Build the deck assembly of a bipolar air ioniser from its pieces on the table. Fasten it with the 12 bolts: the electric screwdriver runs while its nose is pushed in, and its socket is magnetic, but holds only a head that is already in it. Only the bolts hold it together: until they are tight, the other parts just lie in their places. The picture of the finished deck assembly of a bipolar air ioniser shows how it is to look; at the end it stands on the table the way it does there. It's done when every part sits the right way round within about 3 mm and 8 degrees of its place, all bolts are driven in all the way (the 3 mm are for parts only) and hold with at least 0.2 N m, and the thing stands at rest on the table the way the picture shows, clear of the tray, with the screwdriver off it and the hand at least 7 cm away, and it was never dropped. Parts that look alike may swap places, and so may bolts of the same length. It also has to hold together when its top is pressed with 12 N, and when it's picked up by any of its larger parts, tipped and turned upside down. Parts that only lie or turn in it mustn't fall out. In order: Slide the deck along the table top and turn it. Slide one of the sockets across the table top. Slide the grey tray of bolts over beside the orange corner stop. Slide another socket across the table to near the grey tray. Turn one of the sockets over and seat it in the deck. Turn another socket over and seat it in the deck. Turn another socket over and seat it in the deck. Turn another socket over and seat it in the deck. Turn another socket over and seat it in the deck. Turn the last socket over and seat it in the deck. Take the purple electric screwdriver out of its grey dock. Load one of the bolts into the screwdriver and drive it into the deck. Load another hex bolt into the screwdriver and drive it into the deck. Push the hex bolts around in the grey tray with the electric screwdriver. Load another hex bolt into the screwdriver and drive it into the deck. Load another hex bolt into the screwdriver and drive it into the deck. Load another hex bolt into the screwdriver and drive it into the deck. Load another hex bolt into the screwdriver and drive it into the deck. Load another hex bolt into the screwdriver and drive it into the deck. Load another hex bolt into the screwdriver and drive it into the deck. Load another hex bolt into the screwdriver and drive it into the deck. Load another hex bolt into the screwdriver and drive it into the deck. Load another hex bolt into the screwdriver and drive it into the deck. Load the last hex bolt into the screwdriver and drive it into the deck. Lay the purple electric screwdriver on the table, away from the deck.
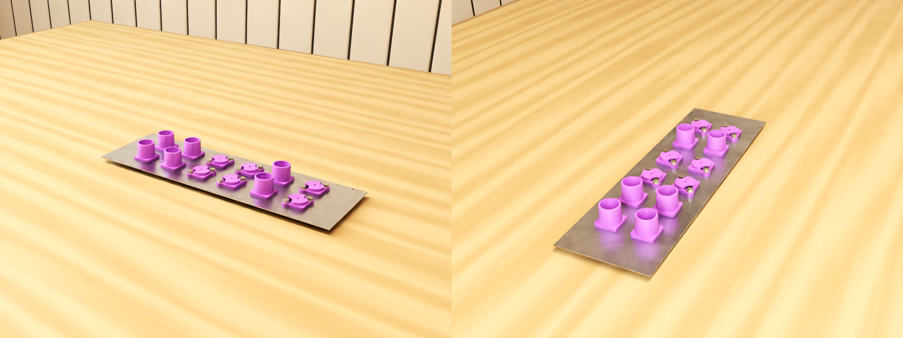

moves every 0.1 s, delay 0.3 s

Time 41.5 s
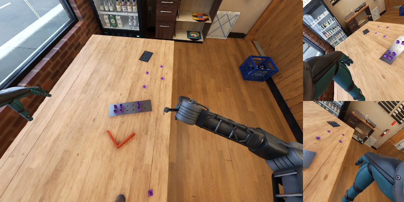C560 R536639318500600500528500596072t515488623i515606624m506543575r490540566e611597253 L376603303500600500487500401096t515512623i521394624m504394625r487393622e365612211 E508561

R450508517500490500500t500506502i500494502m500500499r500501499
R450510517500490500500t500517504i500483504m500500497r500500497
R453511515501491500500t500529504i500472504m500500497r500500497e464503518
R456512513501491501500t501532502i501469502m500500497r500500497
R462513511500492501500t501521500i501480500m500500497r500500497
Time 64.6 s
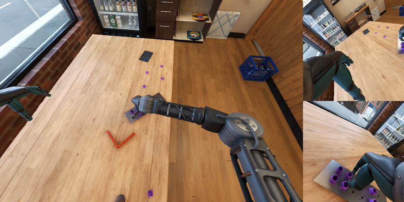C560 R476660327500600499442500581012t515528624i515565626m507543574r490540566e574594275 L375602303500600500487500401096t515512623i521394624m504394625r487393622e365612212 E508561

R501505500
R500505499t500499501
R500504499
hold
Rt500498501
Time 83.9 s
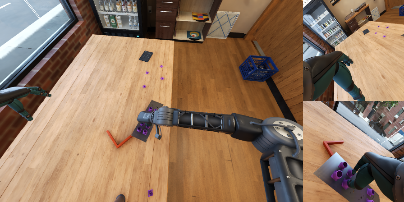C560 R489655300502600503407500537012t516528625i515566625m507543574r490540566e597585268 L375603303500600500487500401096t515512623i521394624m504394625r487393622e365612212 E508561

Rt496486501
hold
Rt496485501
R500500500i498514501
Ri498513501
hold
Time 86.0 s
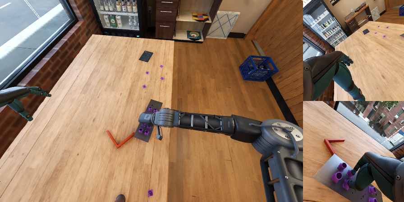C560 R491659300502600504407500537012t514528624i515566625m507543574r490540566e597587268 L375603303500600500487500401096t515512623i521394624m504394625r487393622e365612211 E508561

R500507500t500487501
R500505500i498512501
R500504500t501505500i500494499
R500504500t501511499i501489498
Rt502511499i502488499
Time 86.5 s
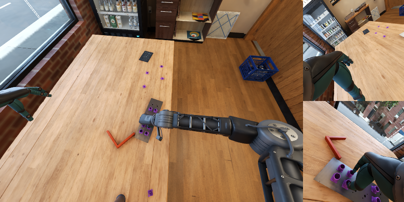C560 R491663300502600504407500537028t513517626i514577627m507543574r490540566e597589267 L375603303500600500487500401096t515512623i521394624m504394625r487393622e365612211 E508561

R501504499t502509498i502489498
Rt502510498i502488498
Rt502512498i502486498
Rt502513498i502485497
Rt502515498i502483497
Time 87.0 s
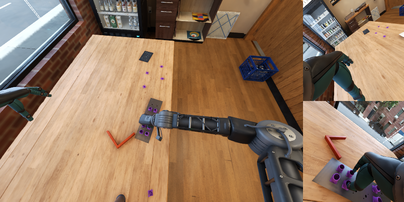C560 R491664300501600504407500537022t514521626i514573627m507543574r490540566e596590267 L375603303500600500487500401096t515512623i521394624m504394625r487393622e365612211 E508561

Rt502516497i502482496
Rt501518496i502481495
Rt502519496i503480495
Rt502521495i503478494
Rt503522495i504477494
Rt503523494i504476493
Rt503525494i504474493
Rt503526493i504473492
Rt503527493i504472492
Rt504529492i505471491
Ri505469490
Rt504530491i505468489
Rt503531491i504467489
Rt503532491i504466488
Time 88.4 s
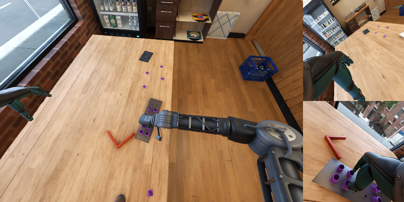C560 R491664300501600504407500537022t515521626i515572627m507543574r490540566e596590267 L375603303500600500487500401096t515512623i521394624m504394625r487393622e365612211 E508561

Ri506465487
Rt505533490
Rt505534490i507464487
Rt504535489
hold
R502504499t505536489
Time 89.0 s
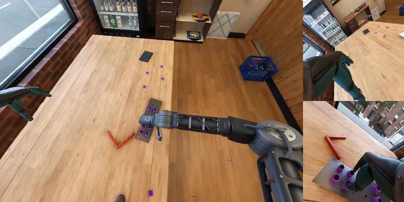C560 R491664300501600504407500537022t515521626i515572626m507543574r490540566e596590267 L375603303500600500487500401096t515512623i521394624m504394625r487393622e365612211 E508561

Rt504536489
hold
Rt504536488
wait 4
Rt504537488
hold
hold
Rt504537487
hold
hold
hold
R501502499
R501500499
R500497499t504537486
R499496499
R499494500t505537486
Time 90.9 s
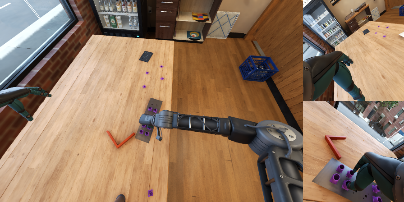C560 R491664300501600504407500537021t513521625i514572626m507543574r490540566e597589267 L375603303500600500487500401096t515512623i521394624m504394625r487393622e365612211 E508561

R499493501
R499493501
R499494501t505537486
R499496500
hold
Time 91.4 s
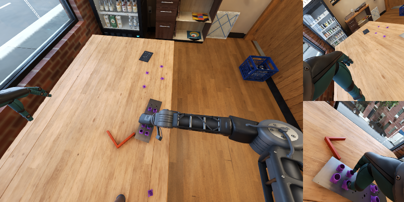C560 R491661300502600503407500537021t513522625i514573627m507543574r490540566e597588268 L375603303500600500487500401096t515512623i521394624m504394625r487393622e365612211 E508561

hold
hold
Rt505537486
hold
hold
hold
hold
hold
hold
Rt506537486
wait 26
R500501501
R500503501
R500504500
R499503500
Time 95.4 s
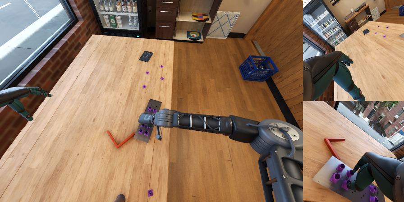C560 R490660300502600504407500537021t514522625i514573627m507543574r490540566e597588268 L375603303500600500487500401096t515512623i521394624m504394625r487393622e365612211 E508561

R499503500
R500504500
R500503500
hold
hold
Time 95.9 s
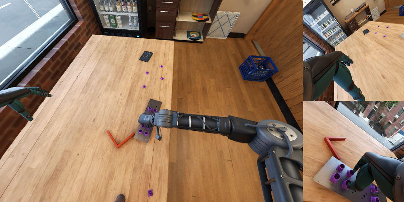C560 R490662300502600504407500537021t515522625i514573627m507543574r490540566e596589268 L375603303500600500487500401096t515512623i521394624m504394625r487393622e365612211 E508561

hold
Rt504537486
Rt504533487i506467487
Rt504530489i506470489
hold
Rt503530489i505471489
Ri503472490
Rt501530490i501472490
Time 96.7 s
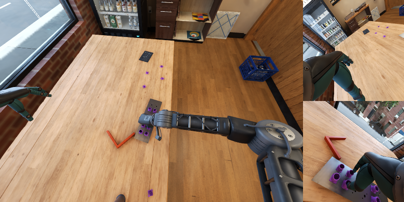C560 R490663300502600504407500537022t516521625i516573626m507543574r490540566e596589268 L375603303500600500487500401096t515512623i521394624m504394625r487393622e365612211 E508561

Rt501529491i500473490
Rt501524493i499479492
Rt503522493i501480492
Rt503521494i500480493
Rt503519495i501481494
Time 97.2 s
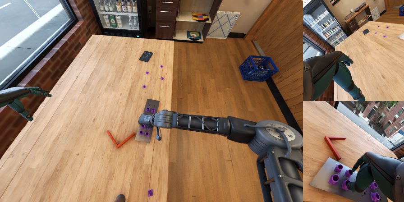C560 R490663300502600504407500537022t514521624i518573626m507543574r490540566e596590268 L375603303500600500487500401096t515512623i521394624m504394625r487393622e365612211 E508561

Rt503518496
Rt503517496i501482495
Rt501504499i499497500
Rt499485503i497517505
R501500500t499482504i498519505
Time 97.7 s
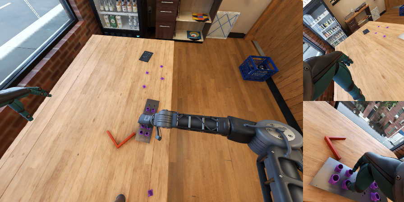C560 R490663300502600504407500537004t516533622i518559621m507543574r490540566e596589268 L375603303500600500487500401096t515512623i521394624m504394625r487393622e365612211 E508561

Rt499486502i499513502
hold
Ri500502500
hold
Rt500497500i500503500
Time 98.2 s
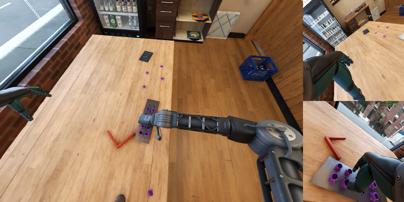C560 R490663300502600504407500537028t515517624i515576625m507543574r490540566e596589268 L375603303500600500487500401096t515512623i521394624m504394625r487393622e365612211 E508561

hold
R500499500
hold
Ri500501500
R500498500
R500496500
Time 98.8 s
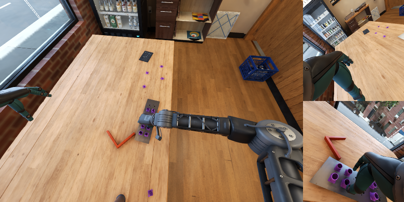C560 R490663300502600503407500537032t515514624i515580625m507543574r490540566e596589268 L375603303500600500487500401096t515512623i521394624m504394625r487393622e365612211 E508561

R500494500
R500494500
R500496500
R500498500
hold
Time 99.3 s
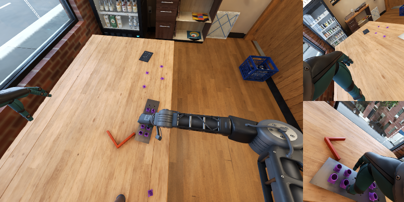C560 R490661300502600503407500537033t515514624i515580625m507543574r490540566e597588268 L375603303500600500487500401096t515512623i521394624m504394625r487393622e365612211 E508561

hold
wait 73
B500500497
B500501489
R500500500 B500502480
B500503471
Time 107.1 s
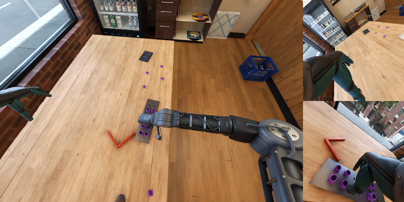C560 R490660300502600503407500537033t515514624i515580625m507543574r490540566e597588267 L375603303500600500487500401096t515512623i521394624m504394625r487393622e365612212 E508561

B499504463
B499505455
B500505448
B500506442
B499507435
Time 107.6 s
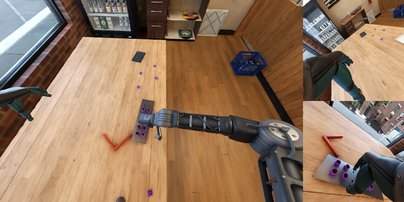C560 R493659298502600503409500541033t515514624i515580625m507543574r490540566e599587260 L378602306500600500483500401096t515512623i521394624m504394625r487393622e364612217 E508561

B498508430
B497508426
B497508423
B497509420
B496509418
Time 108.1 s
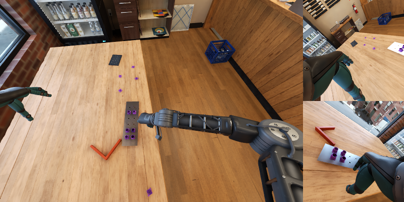C561 R496661297502600503410500543033t515514624i515580625m507543574r490540566e601589255 L381604307500600500481500402096t515512623i521394624m504394625r487393622e365613220 E508561

B495508418
B495508419
B495507421
B495507423
B495506426
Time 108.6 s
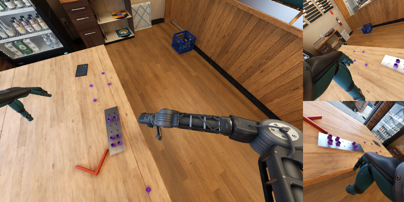C561 R496659296502600503410500543033t515514624i515580625m507543574r490540566e601587253 L381602306500600500480500402096t515512623i521394624m504394625r487393622e365611220 E508561

B494505431
B495504437
B495504443
B496503449
B496503456
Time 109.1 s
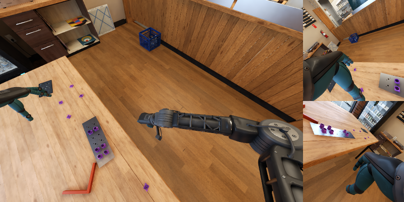C561 R494657295502600503410500543033t515514624i515580625m507543574r490540566e600585254 L380600305500600500481500402096t515512623i521394624m504394625r487393622e364610217 E508561

B497502465
B498501474
B498500482
B499500490
hold
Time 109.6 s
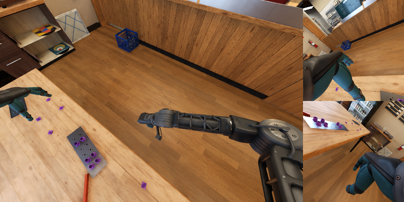C561 R493659298502600503408500539033t515514624i515580625m507543574r490540566e599587263 L378602304500600500485500401096t515512623i521394624m504394625r487393622e366611214 E508561

hold
hold
hold
hold
hold
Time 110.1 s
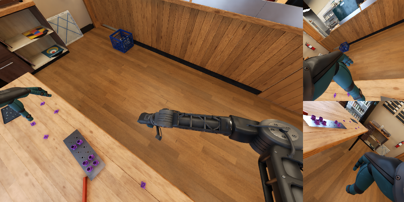C561 R491658298502600504407500538033t515514624i515580625m507543574r490540566e598586264 L377600301500600500486500401096t515512623i521394624m504394625r487393622e366610210 E508561

hold
hold
hold
hold
hold
E512497
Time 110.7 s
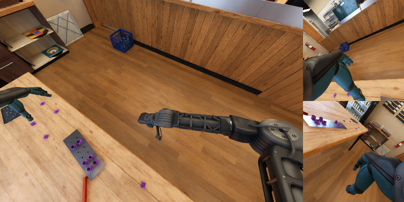C561 R491658297502600503407500538033t515514624i515580625m507543574r490540566e597586264 L377600301500600500486500401096t515512623i521394624m504394625r487393622e366610210 E508561

E537491
E571482
E603474
E627468
E640465
E641465
E628468
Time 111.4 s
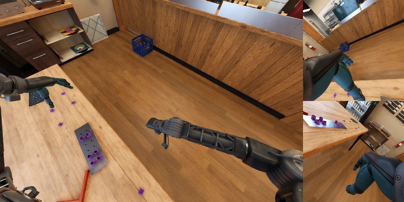C557 R504661297502600503416500555033t515514624i515580625m507543574r490540566e602589245 L392604323500600500468500405096t515512623i521394624m504394625r487393622e364613235 E530555

E603474
E568483
hold
hold
hold
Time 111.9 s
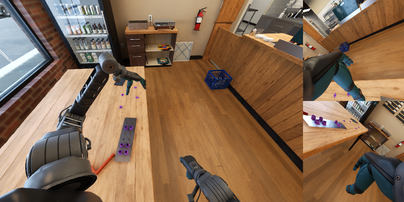C548 R544664275504600501472500596033t515514624i515580625m507543574r490540566e585592172 L476607367500600500414500449096t515512623i521394624m504394625r487393622e397616319 E565546

hold
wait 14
Lt502499500i500498499
Lt521490502i503489495m500493499r500498500
Lt547456496i506478488m501480495r498488496
Lt553425477i511465475m501461483r494476488
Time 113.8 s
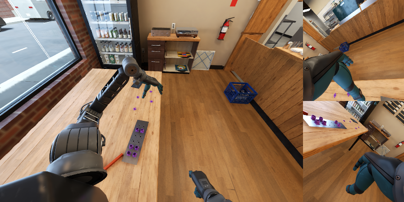C545 R553664270504600500490500600033t515514624i515580625m507543574r490540566e573592160 L503606373500600500406500466096t515512623i521394624m504394625r487393622e417616340 E570545

Lt530418463i510469473m501462478r492471482
Lt505443469m501473478r493478483
Lt497477485r495484483
Lt495490495
Lt497496498m500499499r499495494
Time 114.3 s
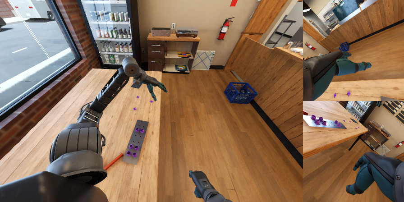C545 R553664270504600500490500600033t515514624i515580625m507543574r490540566e573592160 L503606373500600500406500466060t575430597i532359600m505350606r480364607e417616340 E570545

Lt497496498
hold
L496505505500500499500
L487516517501499497500
L480525526502498496500
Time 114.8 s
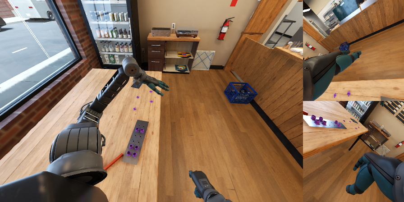C545 R553664270504600500490500600033t515514624i515580625m507543574r490540566e573592160 L503606373500600500406500466047t569412587i533357597m506343598r477352593e417616340 E570545

L477529528503498495500
L476529530503498495500
L475531530502497495500
L475532531503497495500m500501501r500501501
L476533530503498495500t499499499i501498498m500502502r500502502
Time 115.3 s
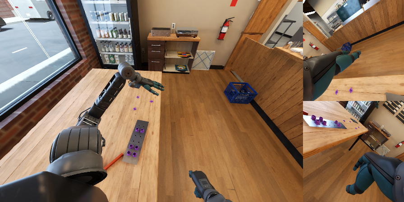C545 R553664270504600500490500600033t515514624i515580625m507543574r490540566e573592160 L495617384507600503407508464047t568412587i533357597m506343598r477352593e414626329 E570545

L477533529503498495500t498498499i500500499m500504505r501504505
L478534529503497495500t497498499i500502503m500508509r501507509
L479535529503497495500t497498499i499505505m500508509r501508509
L479535529502498495500t497498499i499508508m500509509r501508507
L479534529502498495500t496497499m500509508r501505505
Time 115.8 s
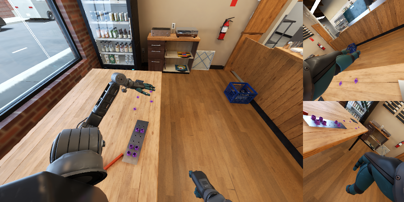C545 R553664270504600500490500600033t515514624i515580625m507543574r490540566e573592160 L481637403517598508411519460043t566410586i534357597m506348604r478356599e413633320 E570545

L479533528503498496500t496497499i499509508m500509508r501509507
L481533526503498496500i499508507m500508506r501509507
L482534524502498496500t498499499i499508506m500508505
L482534523502498496500i499507504m500507504r501508505
L482533523503498497500i499506504m500508504r501507504
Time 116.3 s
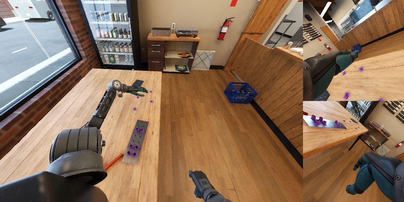C545 R553664270504600500490500600033t515514624i515580625m507543574r490540566e573592160 L471654417525596512414528458027t561407585i532368608m505361616r479369610e417635319 E570545

L482532523502498497500i499507504m500508504r501507504
L483530522502498497500i499508504m500510504r501508504
L487522517502498498500m500509504r501507503
L494510508501499499500t508506503i500500499m500497499r500499499
Li500498499
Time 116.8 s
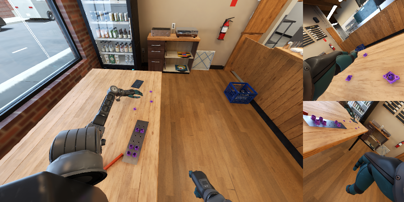C545 R553664270504600500490500600033t515514624i515580625m507543574r490540566e573592160 L462672429532593516417536456014t560406584i531380616m505374623r481380617e423634326 E570545

Lt507505502
Li500499500
hold
hold
hold
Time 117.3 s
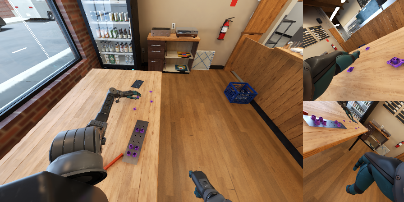C545 R553664270504600500490500600033t515514624i515580625m507543574r490540566e573592160 L459676433533593518419538456020t568412587i530381616m505373623r481381617e424633328 E570545

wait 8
L501505500
L502513501
L503514501
hold
hold
hold
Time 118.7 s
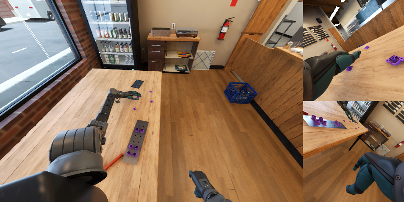C545 R553664270504600500490500600033t515514624i515580625m507543574r490540566e573592160 L460679433533593518419537456020t568412587i530381616m505373623r481381617e426633328 E570545

hold
hold
L500501499
L500502499
L500503500
L500503500
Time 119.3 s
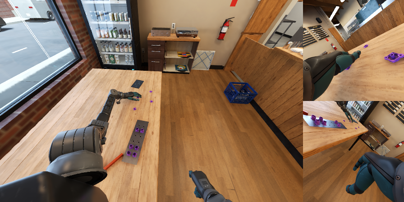C545 R553664270504600500490500600033t515514624i515580625m507543574r490540566e573592160 L460680433533593518419537456020t568412587i530381616m505373623r481381617e426633328 E570545

L500503500
L500503500
L500503500
L500503500
L500503500
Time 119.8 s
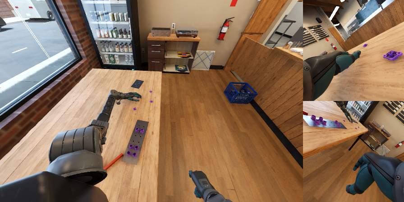C545 R553664270504600500490500600033t515514624i515580625m507543574r490540566e573592160 L460682433533593518419537456020t568412587i530381616m505373623r481381617e426633328 E570545

L500503500
L501503500
L501503499
L500500500m500502501
hold
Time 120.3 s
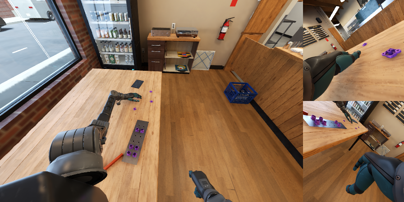C545 R553664270504600500490500600033t515514624i515580625m507543574r490540566e573592160 L460683433533593518419538456021t568412587i530381616m506372622r481381617e427633329 E570545

Lm500503501
hold
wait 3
L498500498m500503501
L493500495
L486500491
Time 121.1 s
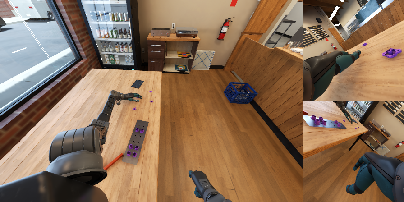C545 R553664270504600500490500600033t515514624i515580625m507543574r490540566e573592160 L460683433533593518419538456020t568412587i530381616m506373622r481381617e427633329 E570545

L479501488m500502502
L473501486
L468500483499501501500
L465500481
L464501481500501500500
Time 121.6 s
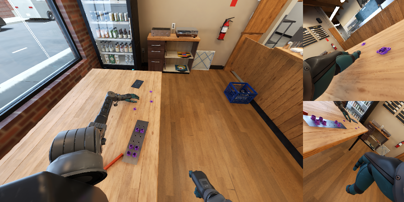C545 R553664270504600500490500600033t515514624i515580625m507543574r490540566e573592160 L452683428533593518419538456020t568412587i530381616m506373623r481381617e422635324 E570545

L465502481
L465501483500501500500
L465501484
L465500483
L465500482499501501500m500504501
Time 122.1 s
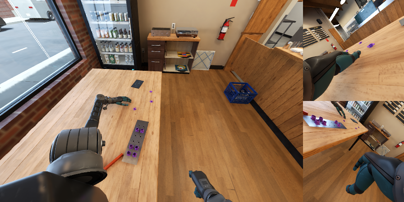C545 R553664270504600500490500600033t515514624i515580625m507543574r490540566e573592160 L433683418533593518418538457020t568412587i530381616m506373623r481381617e413635316 E570545

L465501482
L465501483
L466501482
L466501481
L465501481
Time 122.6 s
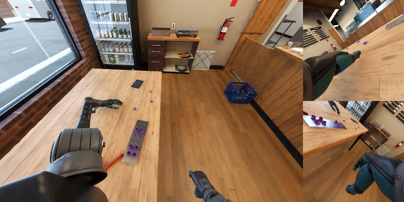C545 R553664270504600500490500600033t515514624i515580625m507543574r490540566e573592160 L413683409533593517417537458020t568412587i530381616m506373622r481381617e406632312 E570545

L464501481m499503502
L465501481
L465501482
L466501482500499500500
L470500484m500504502
